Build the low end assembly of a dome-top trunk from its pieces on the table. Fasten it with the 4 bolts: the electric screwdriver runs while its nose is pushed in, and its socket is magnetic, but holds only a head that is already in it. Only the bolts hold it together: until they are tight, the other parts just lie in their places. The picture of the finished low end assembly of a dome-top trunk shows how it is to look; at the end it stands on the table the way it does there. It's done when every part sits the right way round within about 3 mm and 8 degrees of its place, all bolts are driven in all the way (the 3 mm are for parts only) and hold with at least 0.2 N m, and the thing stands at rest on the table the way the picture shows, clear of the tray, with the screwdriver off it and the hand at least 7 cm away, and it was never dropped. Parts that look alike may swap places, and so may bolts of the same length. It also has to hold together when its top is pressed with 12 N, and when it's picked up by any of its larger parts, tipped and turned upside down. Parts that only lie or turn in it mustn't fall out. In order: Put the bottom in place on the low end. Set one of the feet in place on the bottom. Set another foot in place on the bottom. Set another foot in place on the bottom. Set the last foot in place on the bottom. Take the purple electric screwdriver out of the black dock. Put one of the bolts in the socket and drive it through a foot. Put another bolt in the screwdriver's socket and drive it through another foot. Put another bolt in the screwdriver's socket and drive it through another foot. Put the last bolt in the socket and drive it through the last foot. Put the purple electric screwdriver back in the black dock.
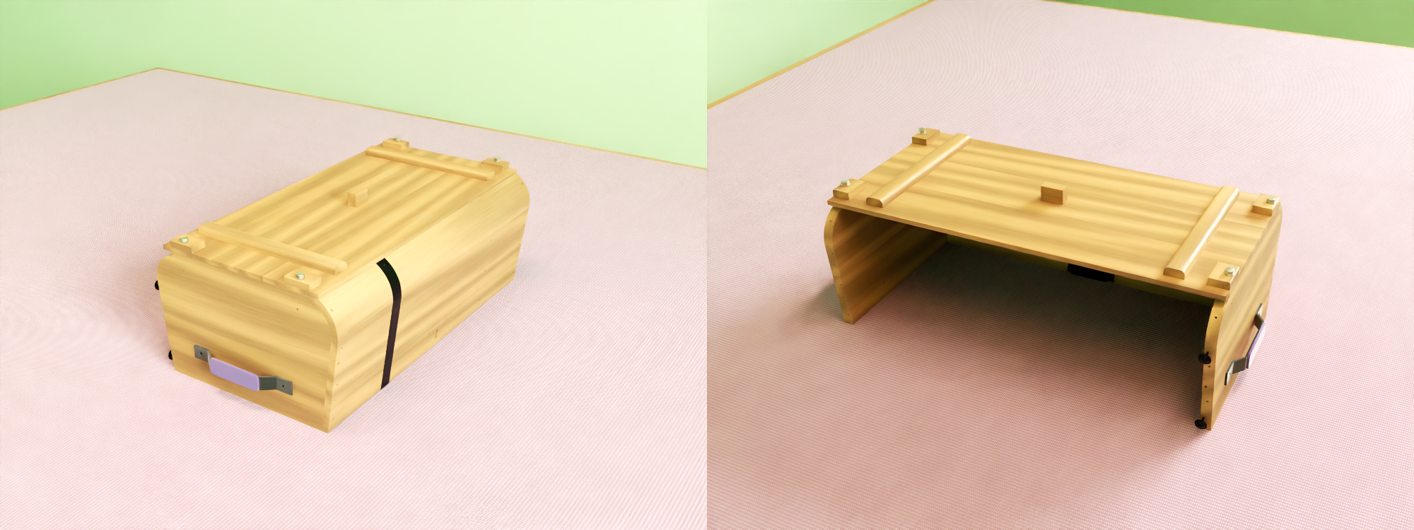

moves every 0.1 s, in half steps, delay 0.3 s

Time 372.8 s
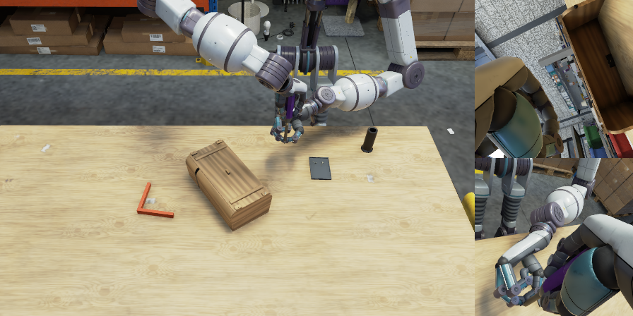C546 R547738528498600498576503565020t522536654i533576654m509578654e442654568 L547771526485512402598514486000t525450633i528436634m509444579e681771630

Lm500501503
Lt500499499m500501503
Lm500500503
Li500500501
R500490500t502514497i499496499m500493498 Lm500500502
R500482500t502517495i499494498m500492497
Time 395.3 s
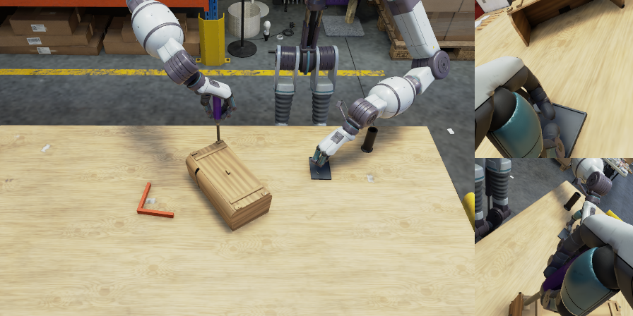C546 R487754543498600499598502519018t522538653i533575654m509578654e412663626 L587811541486599509571503570000t524456633i527427635m508446593e702758625

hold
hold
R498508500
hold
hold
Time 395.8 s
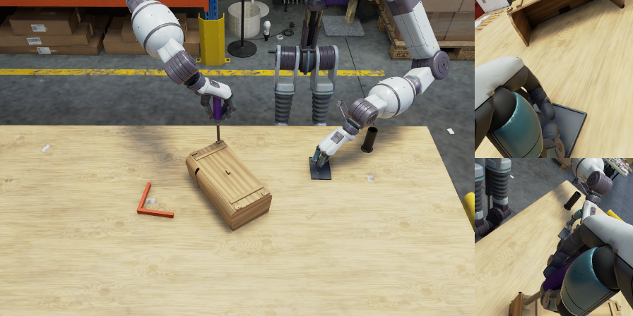C546 R487754543498600499598503519018t522538653i533575654m509577654e412663625 L587811540486599509571503570000t524456633i527427635m508446593e702758625

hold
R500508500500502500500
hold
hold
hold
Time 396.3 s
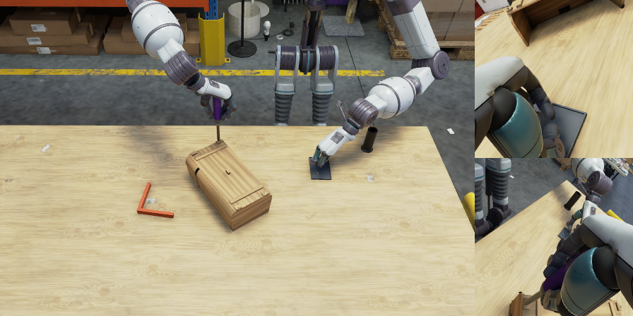C546 R487754543498600499598502519018t522538653i533575654m509578654e412663626 L587811540486599509571503570000t524456633i527427635m508446593e702758625

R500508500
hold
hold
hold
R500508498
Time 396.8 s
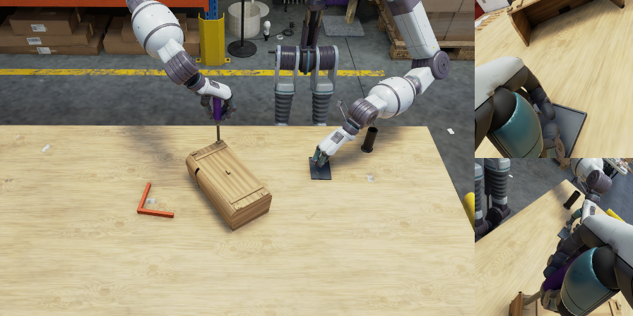C546 R487754543497600499598503518018t522538653i533575654m509578654e412663625 L587811540486599509571503570000t524456633i527427635m508446593e702758625

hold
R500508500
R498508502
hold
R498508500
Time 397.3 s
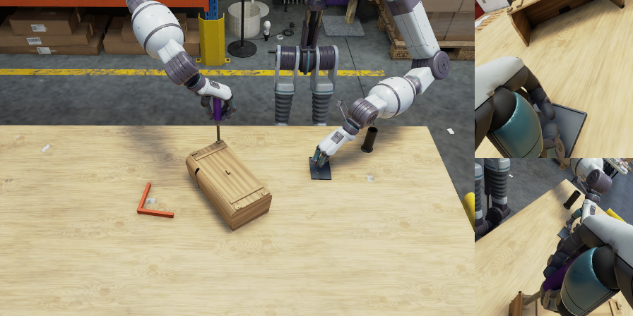C546 R487755543497600499598503518018t522538653i533575654m509578654e412663625 L587811540486599509571503570000t524456633i527427635m508446593e702758625

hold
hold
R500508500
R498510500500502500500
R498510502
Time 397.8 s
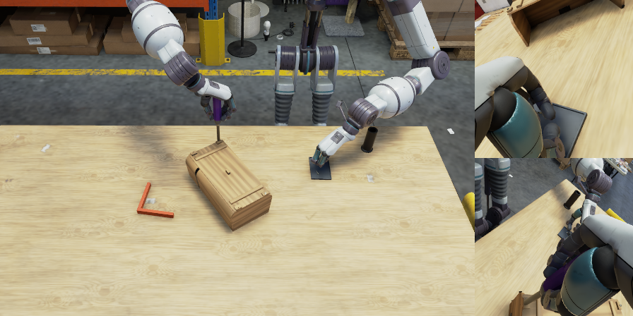C546 R487755543498600499598503518018t522538653i533575654m509578654e412663625 L587811540486599509571503570000t524456633i527427635m508446593e702758625

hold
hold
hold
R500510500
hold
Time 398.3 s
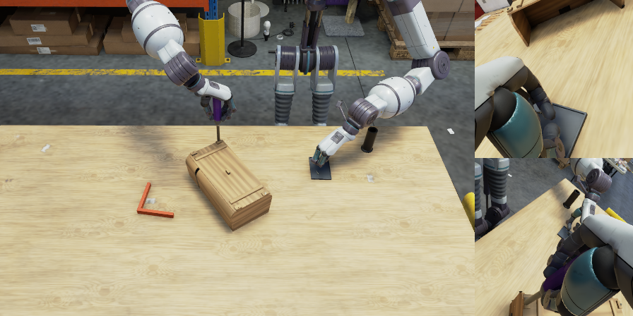C546 R487755543498600499598503517018t522538653i533575654m509578654e412663626 L587811540486599509571503570000t524456633i527427635m508446593e702758625

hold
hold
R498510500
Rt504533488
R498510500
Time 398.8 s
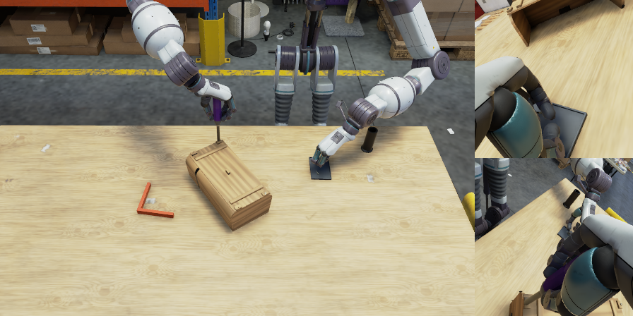C546 R487755543497600499598503517018t522538653i533575654m509578654e412663626 L587811540486599509571503570000t524456633i527427635m508446593e702758625

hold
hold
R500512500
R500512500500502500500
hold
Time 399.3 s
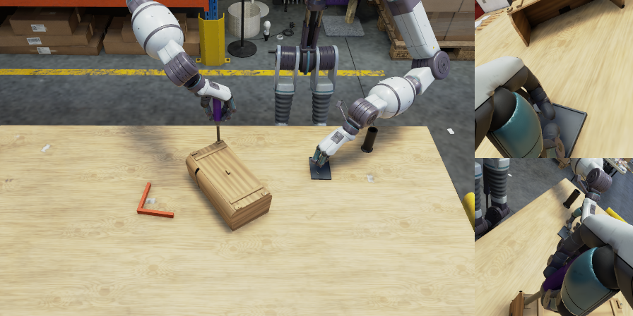C546 R487756543498600499598503518018t522538653i533575654m509578654e412663625 L587811540486599509571503570000t524456633i527427635m508446593e702758625

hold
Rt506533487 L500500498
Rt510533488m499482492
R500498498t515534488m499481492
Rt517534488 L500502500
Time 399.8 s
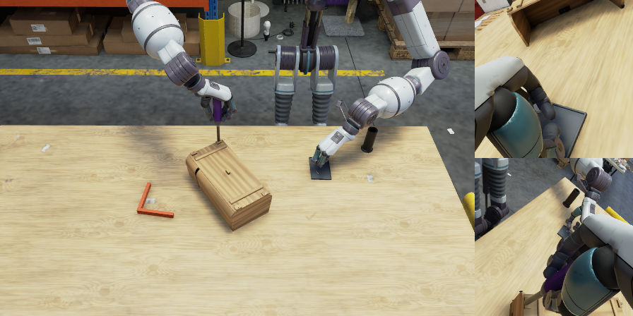C546 R487756543497600499598503517017t516538653i533573654m509579654e412663626 L587811540486599509571503570000t524456633i527427635m508446593e702758625

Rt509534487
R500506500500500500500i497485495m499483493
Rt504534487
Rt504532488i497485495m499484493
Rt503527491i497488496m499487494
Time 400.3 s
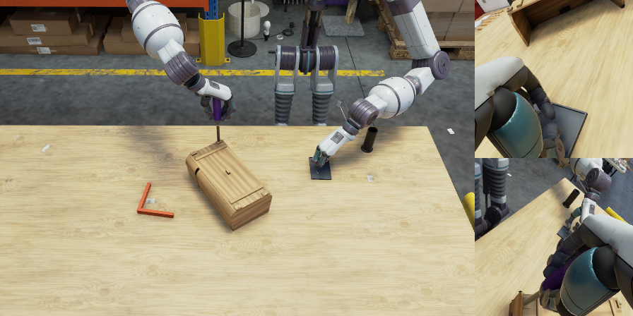C546 R487755543497600499598503517018t524538653i534575654m510577654e412663626 L587811540486599509571503570000t524456633i527427635m508446593e702758625

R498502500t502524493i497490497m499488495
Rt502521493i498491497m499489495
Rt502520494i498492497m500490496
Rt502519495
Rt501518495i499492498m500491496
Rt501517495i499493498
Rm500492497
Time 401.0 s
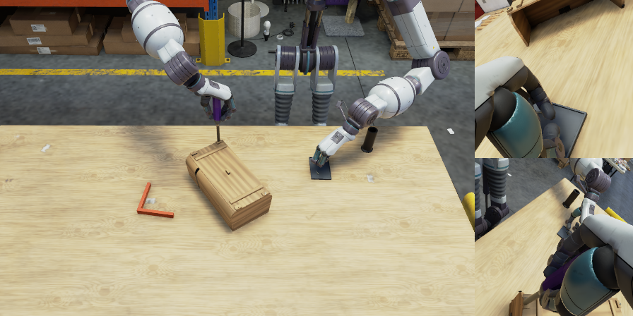C546 R487755543497600499598503517019t524537653i533576654m509577654e412663626 L587811540486599509571503570000t524456633i527427635m508446593e702758625

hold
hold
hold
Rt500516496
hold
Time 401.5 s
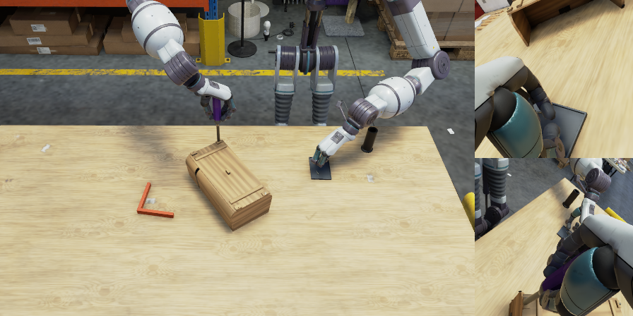C546 R487755543497600499598503517019t524537654i534576654m509577654e412663626 L587811540486599509571503570000t524456633i527427635m508446593e702758625

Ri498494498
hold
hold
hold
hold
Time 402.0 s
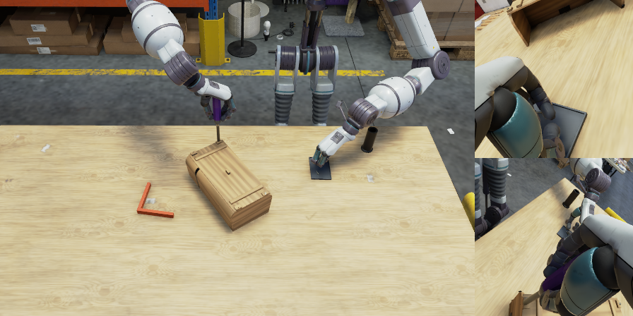C546 R487755543497600499598503517019t523537654i533576654m509577654e412663626 L587811540486599509571503570000t524456633i527427635m508446593e702758625

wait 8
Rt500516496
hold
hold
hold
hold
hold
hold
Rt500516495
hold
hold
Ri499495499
